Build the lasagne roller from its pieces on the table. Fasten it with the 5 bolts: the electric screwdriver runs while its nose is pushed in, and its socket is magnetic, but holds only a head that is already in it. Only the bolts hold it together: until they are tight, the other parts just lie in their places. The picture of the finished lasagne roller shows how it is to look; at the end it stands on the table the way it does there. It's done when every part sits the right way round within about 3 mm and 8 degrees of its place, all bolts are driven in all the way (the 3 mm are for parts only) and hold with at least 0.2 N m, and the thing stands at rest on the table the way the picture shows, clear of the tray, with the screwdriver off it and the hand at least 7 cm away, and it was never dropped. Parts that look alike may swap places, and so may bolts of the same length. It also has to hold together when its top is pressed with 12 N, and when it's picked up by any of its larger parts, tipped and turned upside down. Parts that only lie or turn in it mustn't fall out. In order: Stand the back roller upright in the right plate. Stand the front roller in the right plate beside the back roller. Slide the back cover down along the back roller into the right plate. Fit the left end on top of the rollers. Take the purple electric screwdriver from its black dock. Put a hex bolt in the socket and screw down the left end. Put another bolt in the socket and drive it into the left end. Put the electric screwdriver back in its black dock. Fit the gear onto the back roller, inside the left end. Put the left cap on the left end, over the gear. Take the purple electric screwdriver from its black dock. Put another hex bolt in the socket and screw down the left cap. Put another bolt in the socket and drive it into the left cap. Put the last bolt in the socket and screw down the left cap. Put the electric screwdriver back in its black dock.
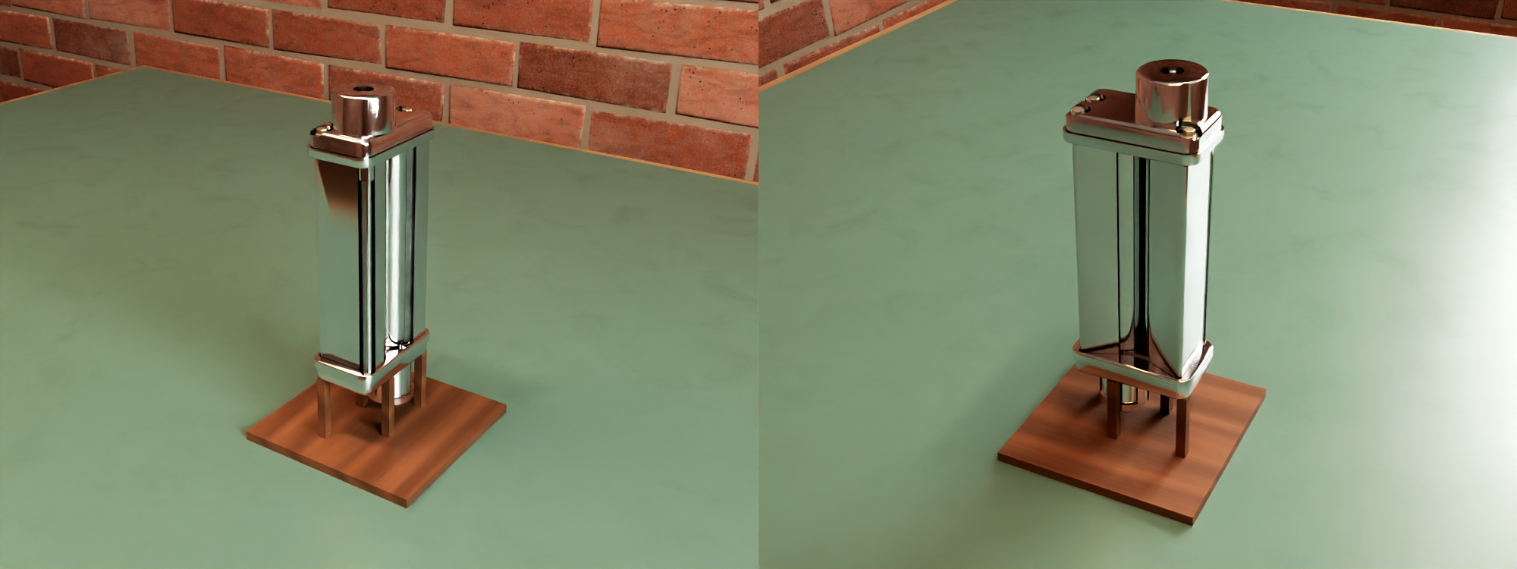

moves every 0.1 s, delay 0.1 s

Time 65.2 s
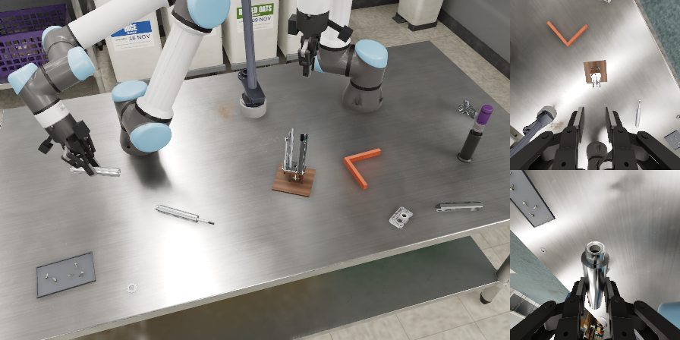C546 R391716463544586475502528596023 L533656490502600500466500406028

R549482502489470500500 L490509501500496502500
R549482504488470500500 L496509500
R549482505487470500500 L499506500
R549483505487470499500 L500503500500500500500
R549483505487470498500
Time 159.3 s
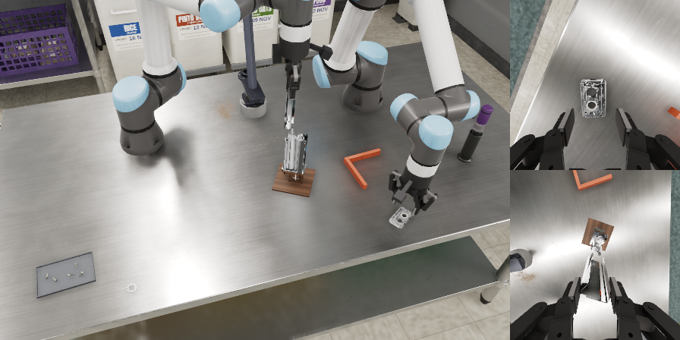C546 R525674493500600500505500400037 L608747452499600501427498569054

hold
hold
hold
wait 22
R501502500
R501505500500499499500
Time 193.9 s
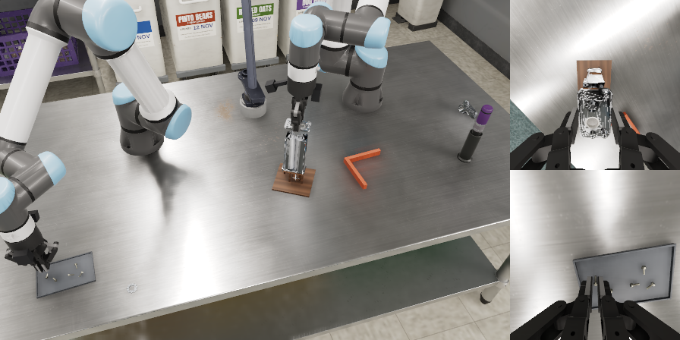C546 R361751406500600500599500517007 L531702491500600500526500596042

L500510500
L500509500
L500508500
L500506500
L500504500
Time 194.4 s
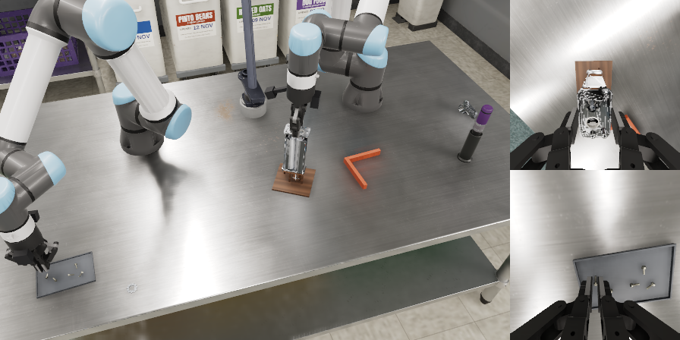C546 R361751406500600500599500517007 L531707491500600501527499596042

hold
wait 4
L500501500
L500502500
L500504500
L500505500
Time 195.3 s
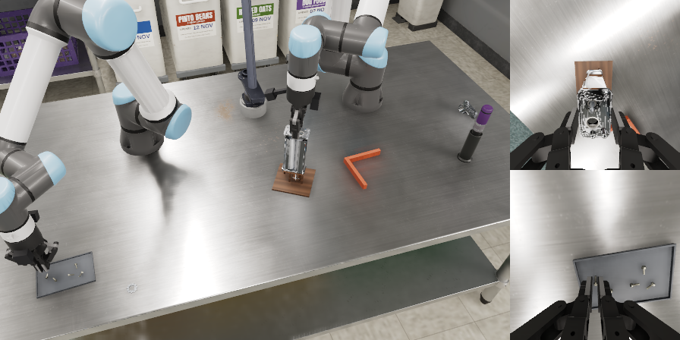C546 R361751406500600500599500517007 L531708491500600501527499596042

L500505500
L500505500
L500505501
L500505501
L500503500
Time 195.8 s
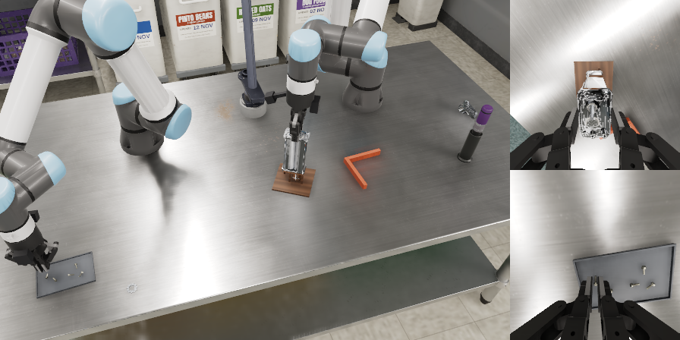C546 R361751406500600500599500517007 L531711491500600501527499596042

L500500500500500500500
hold
hold
hold
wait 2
L500500500501500500514
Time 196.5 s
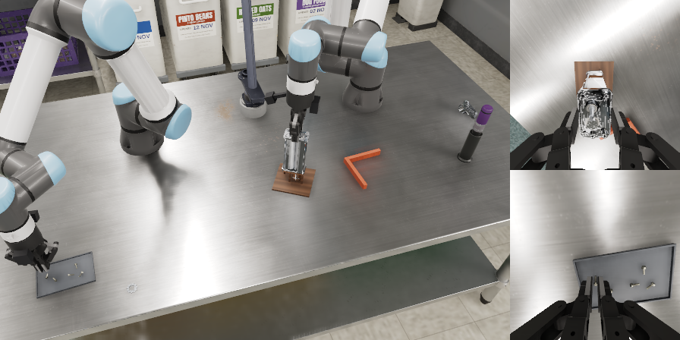C546 R361751406500600500599500517007 L531711491500600501527500596042

L500500500501500500510
hold
hold
hold
hold
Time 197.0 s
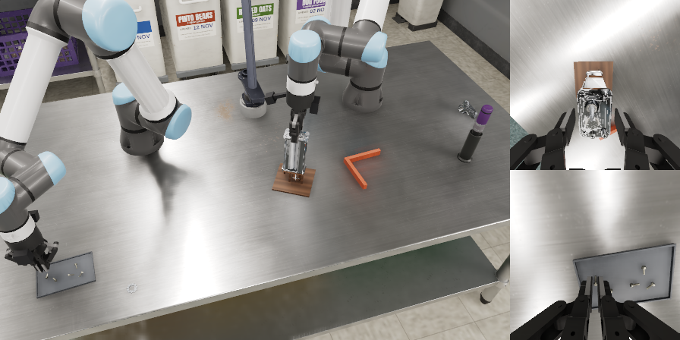C546 R361751406500600500599500517007 L531711491500600501527499596052

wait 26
L500498500
L500494500
L500488500
L500482500
L502475500500498500500
L506471501500497500505
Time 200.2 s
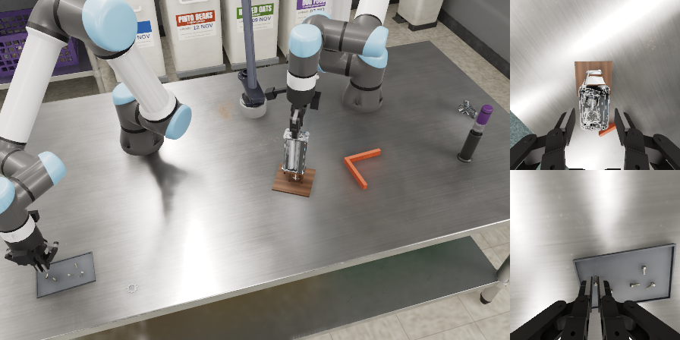C546 R361751406500600500599500517007 L531706491500600501527499596052

L515473503500494500500
L524479504500490500500
L534485505500486500497
L542491506501483499500
L546495508501481499500
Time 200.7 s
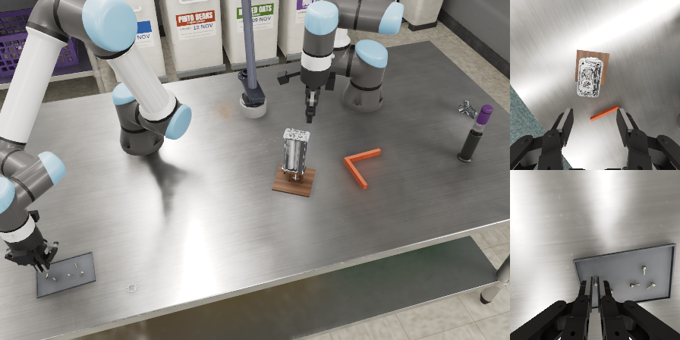C546 R361751406500600500599500517007 L541693493499600500512500599056

L548497508500480499500
L549498508500479499500
L549499508500479499500
L550500508501479499500
L550500508501479499500
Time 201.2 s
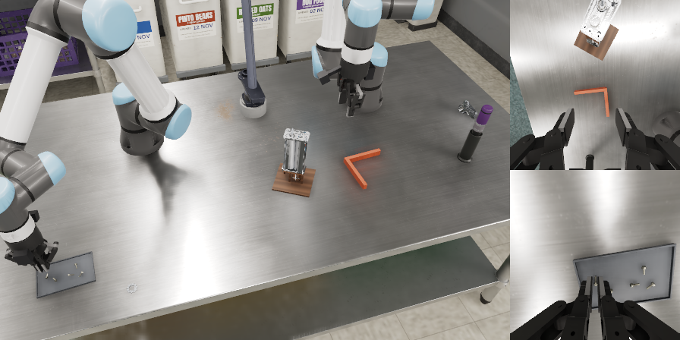C546 R361751406500600500599500517007 L567692497499600500474499597054

L550500509500479499500
L549501509500480499500
L549502509500480499500
L548502508501480499500
L549502507501479498500
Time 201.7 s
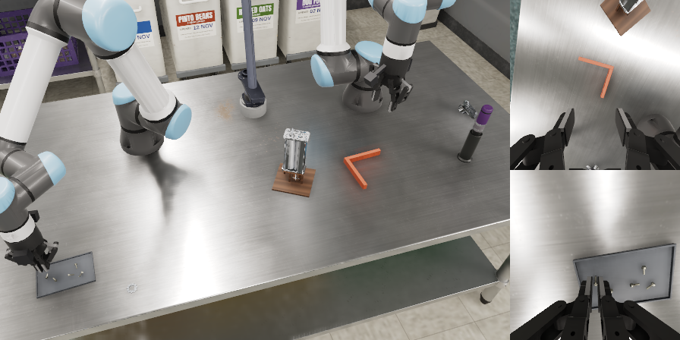C546 R361751406500600500599500517007 L594692502498600500439499579054

L550503508500479498500
L550504508500480499500
L549504507500480499500
L549504507501479499500
L549505507501479499500
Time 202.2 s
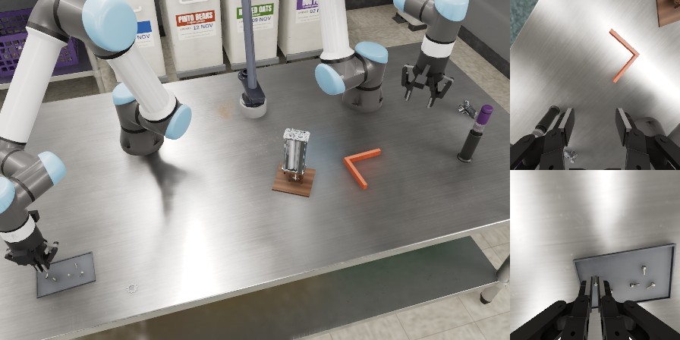C546 R361751406500600500599500517007 L621693506499600500414499551054

L550505508500479499500
L549505508500480499500
L549506508500480499500
L549506507500480499500
L550507508501480499500
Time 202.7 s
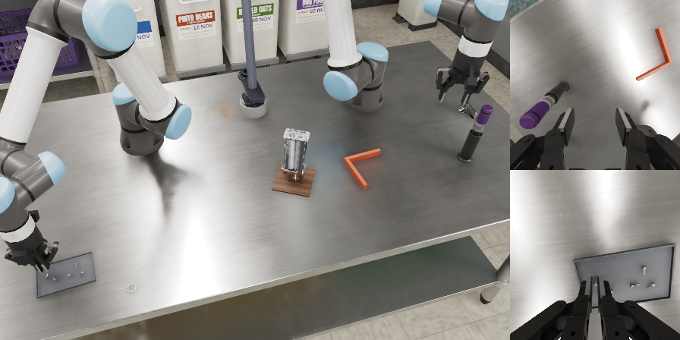C546 R361751406500600500599500517007 L647696511499600500401499514054

L549509508501480499500
L543509508500482499500
L538509507500484499500
L528507504500488499500
L518506502500493499500
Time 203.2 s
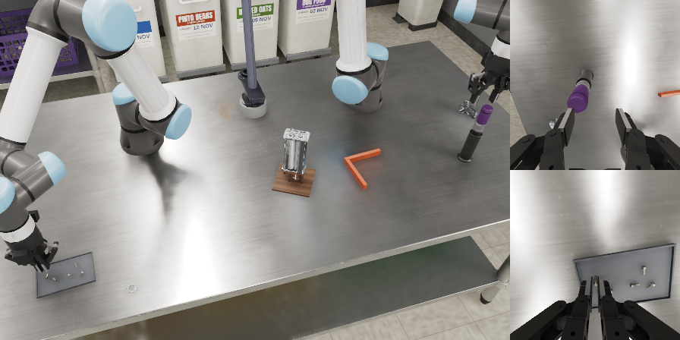C546 R361751406500600500599500517007 L671700515499600500402499479054

L509503501500496499500
L503502501
hold
hold
hold
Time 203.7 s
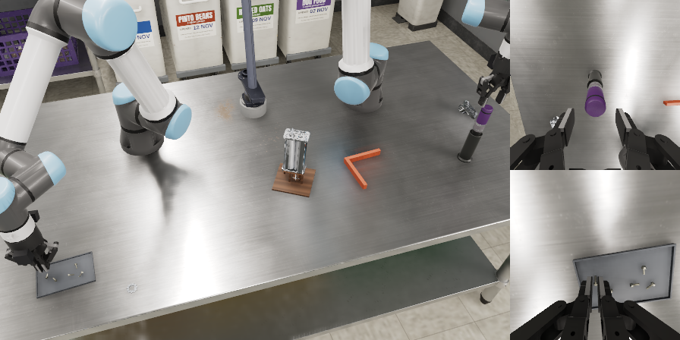C546 R361751406500600500599500517007 L676702516500600500404500472054

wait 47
L500502500
L500506500
L500511499
L500515499
L500519500
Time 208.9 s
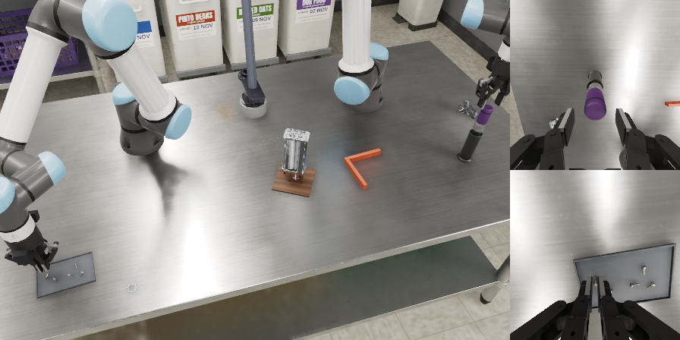C546 R361751406500600500599500517007 L676705515500600500404500472054

L500521500
L500519500
L500516500
L500512500
L500509501
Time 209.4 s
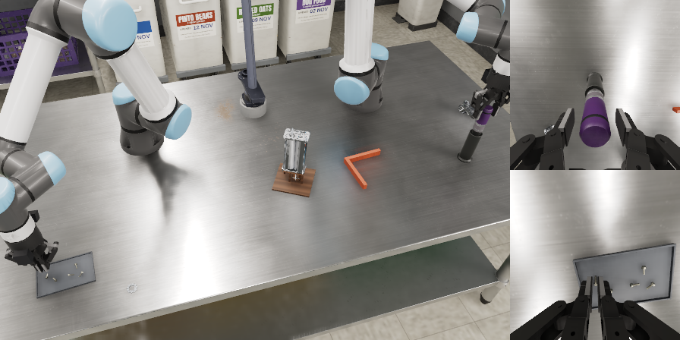C546 R361751406500600500599500517007 L676715515500600500404500472054

L500505500
L500503500
hold
L500500500
L500500500500500500460
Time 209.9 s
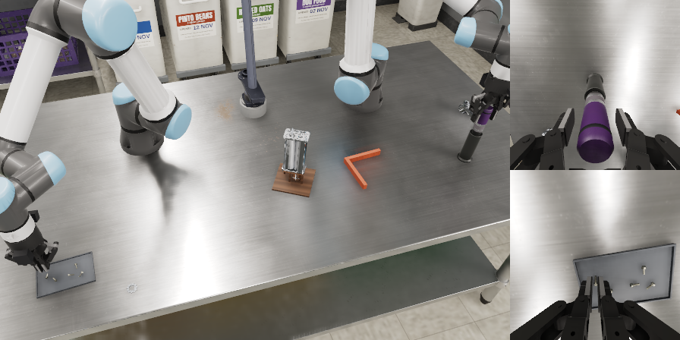C546 R361751406500600500599500517007 L676718515500600500404500472054

L500500500500500500460
L500500500500500500460
L500500500500500500469
hold
hold
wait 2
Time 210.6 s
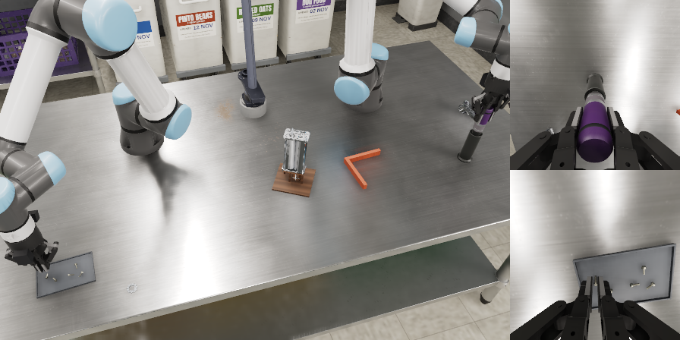C546 R361751406500600500599500517007 L676717515500600500404500472031

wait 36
R500502500500499500500
R500505500
R501506500500499500500
R501505500500498500500
R500505499
R500506500500499500500
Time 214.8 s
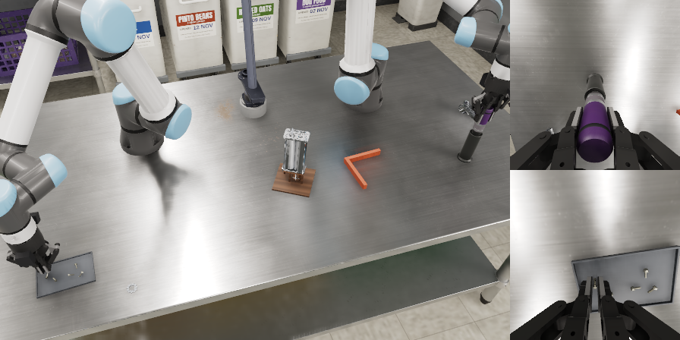C546 R361753406500600500598500520007 L676717515500600500404500472031

R500506500
R500505500
R500504500
R500502500
R500502500
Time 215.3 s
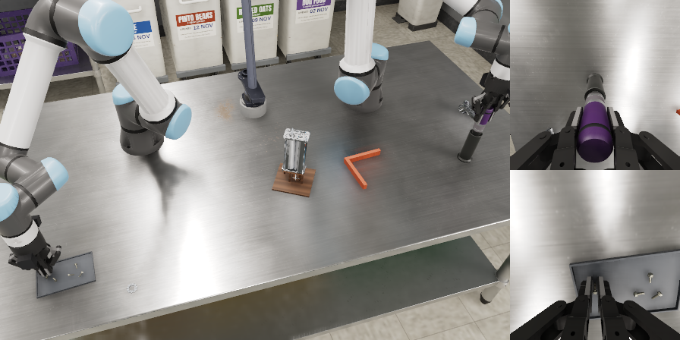C546 R361756406500600500598500520007 L676717515500600500404500472031

R500502500
R500502500
R500500500
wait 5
R500500500500500500495
R500500500500500500493
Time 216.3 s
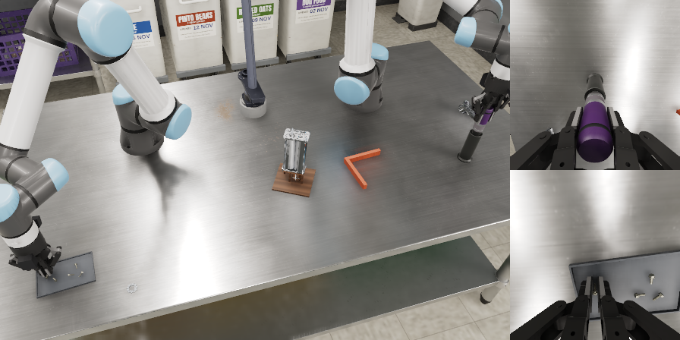C546 R361756406500600500598500520007 L676717515500600500404500472031

hold
hold
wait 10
R500498500 L500498500
R500495500 L500496500
R502490501500499500500 L500490500
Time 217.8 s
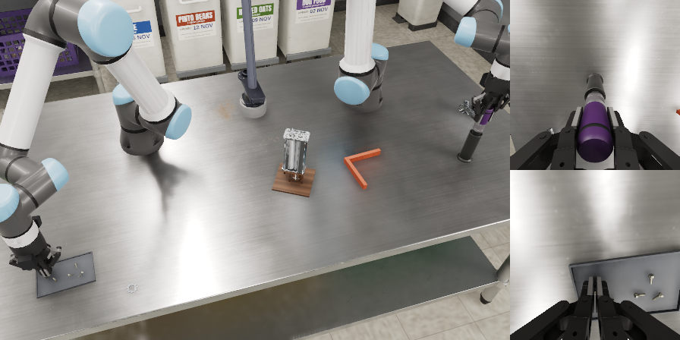C546 R361756406500600500598500520002 L676717515500600500404500472031

R504486502501498499500 L500483500
R511483506503495498500 L500474500
R519483511505491496500 L500467500
R529484517506486493500 L500461500
R537486522507483491500 L500458500
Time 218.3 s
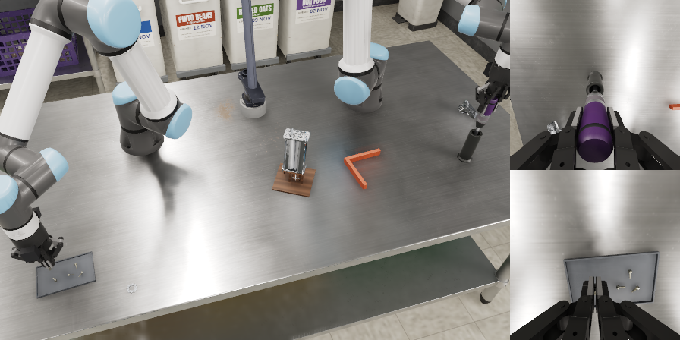C546 R366748409503600504596496528002 L676707515500600499404500472031

R541486524508481490500 L500455500
R542486525508480489500 L500455499
R543487526508480488500 L493458499
R543487525507481487500 L485464498501501501500
R543487525507481486500 L475471496500503500500
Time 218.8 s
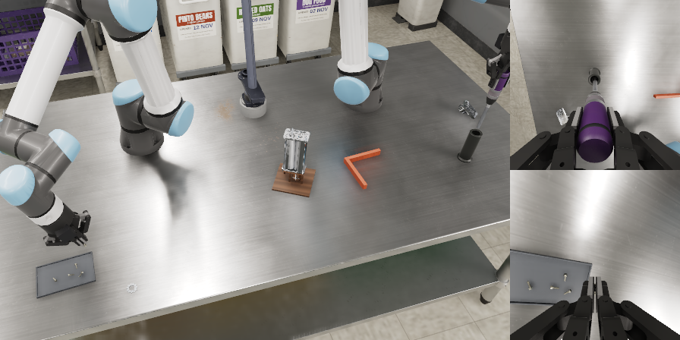C546 R387741421517597520578475557002 L675684515500600500404500472031

R544487525506481485500 L466478494500504500500
R544487525505481485500 L457482492500504500500
R543487526505482484500 L453485491500504501500
R543487526505482483500 L451487491500504501500
R543487525504483482500 L450489491500504501500
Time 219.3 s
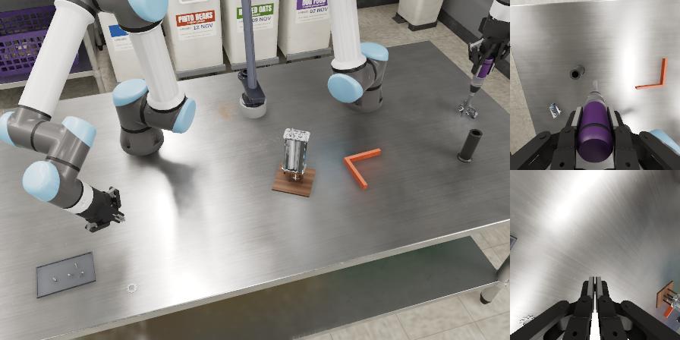C546 R411734435530588537544453576002 L656672512501600500402501478031

R544486525503484482500 L450490491500504501500
R543487525502484482500 L450490492499504500500
R543487525502484481500 L449490492499505501500
R542487525502485480500 L450490492500505501500
R543486525502486479500 L450492492500504501500
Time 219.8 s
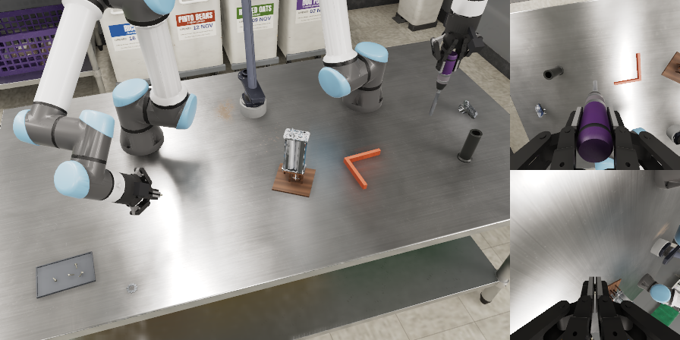C546 R434727449542574552502442581002 L628666508501600500401501486031

R543486524501487479500 L450493492500504501500
R543486524500488479500 L450493491500504501500
R543487525500489479500 L450493491500504501500
R543487525500490478500 L450493491499505501500
R543486525499490477500 L450493491499505501500
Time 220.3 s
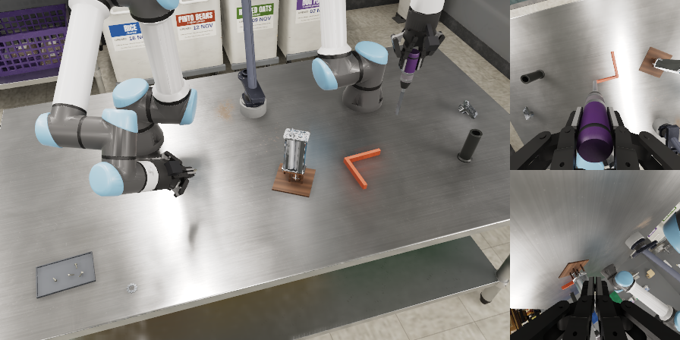C546 R458719462552556564461449577002 L601662503501600500400501494031

R543487525499491477500 L450493491500504501500
R542488524499492477500 L450494491500504502500
R543487525499493476500 L449495490500505502500
R542487525498494476500 L450495489500505501500
R538488522498495479500 L450495489500504501500
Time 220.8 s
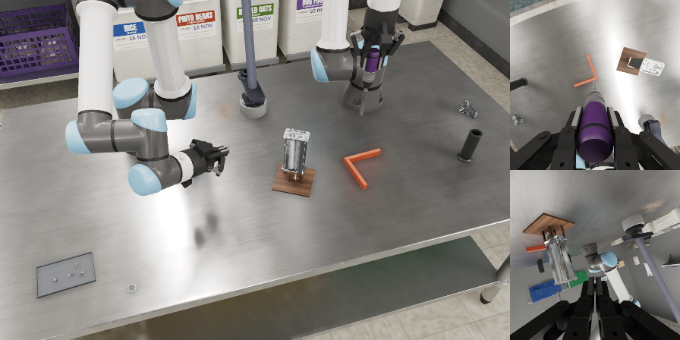C546 R481712476559535573431474568002 L574659499501600500400501502031

R533490518499496482500 L449495490500504501500
R524492513499498486500 L449495491500504501500
R516495508500499490500 L448495491499504501500
R508498504500500494500 L448496491499505502500
L448497490500505501500
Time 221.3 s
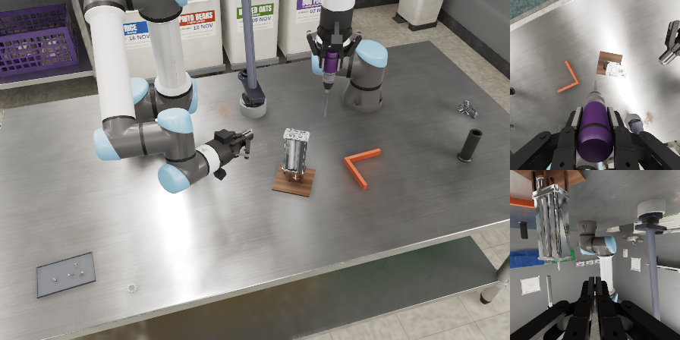C546 R496707485562519576423498563002 L546656494501600500401501510031

R500500500 L449498491501504501500
L449498491500504501500
L449499491500505501500
R500500500 L450500491500505501500
L455503492500504501500
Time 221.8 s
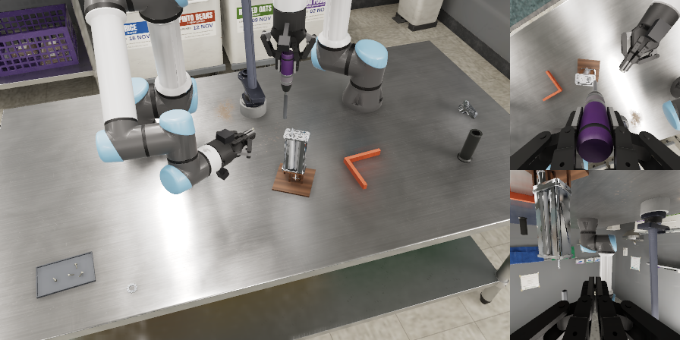C546 R497707485562518576423500563002 L518654489501600500402501519031

L461505493500503501500
L471507494500502501500
L481507496
L491506498500501501500
L497505500
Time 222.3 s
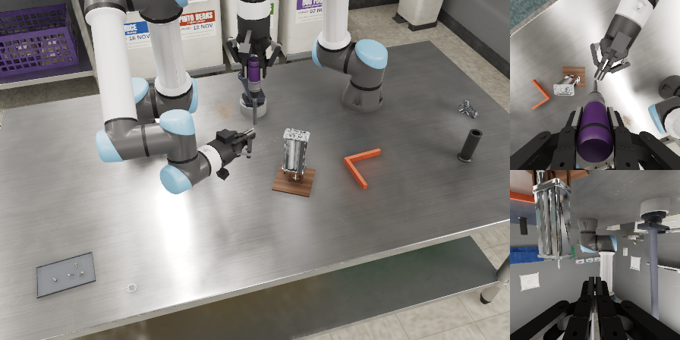C546 R497707485562518576423500563002 L499657486500600500403500524031

L500502500
hold
hold
hold
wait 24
L500501501
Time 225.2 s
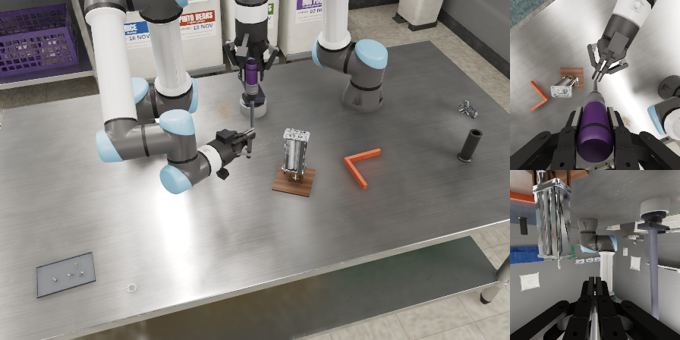C546 R497707485563518576423500563002 L499659486500600500403500525031

L500503502
L501504502
L502503502
L501503502
L500504502
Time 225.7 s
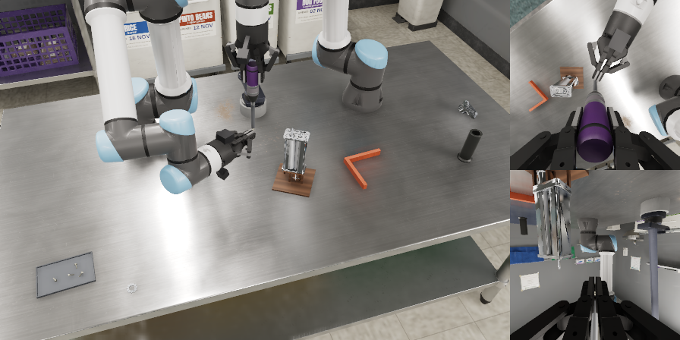C546 R497707485563518576423500564002 L499661487500600500403500525031

L500504501
L500503500
L500499500
hold
hold
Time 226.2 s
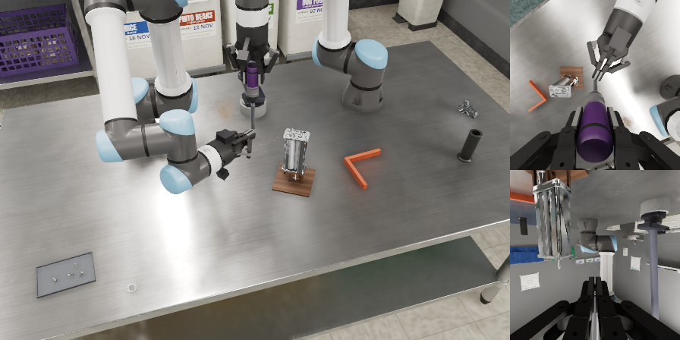C546 R497707485563518576423500563002 L499662488500600500403500525031

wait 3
L500499500500498500500
L500500500500486500500
L500501500500474500500
L500502500500469500500
L501501500500468500500
